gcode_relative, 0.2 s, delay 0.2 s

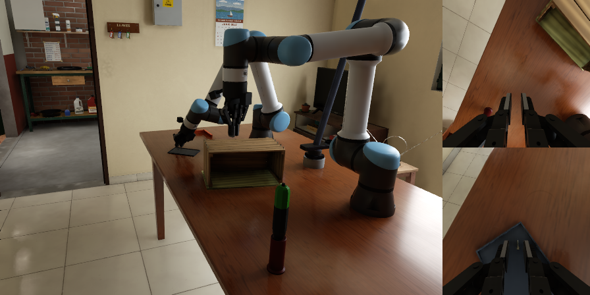R 559 -410 43, 23 -53 -82, -95 -31 -7, 22. L 558 280 301, -1 0 -100, -87 -49 1, 14. Camera 963 1176 561, -36 -88 -31, -93 37 2

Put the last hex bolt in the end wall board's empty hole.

T1 G91 G1 X-0.9 Y-0.3 Z-1.3 A-4.8 B-0.7 C1.8 S22.1
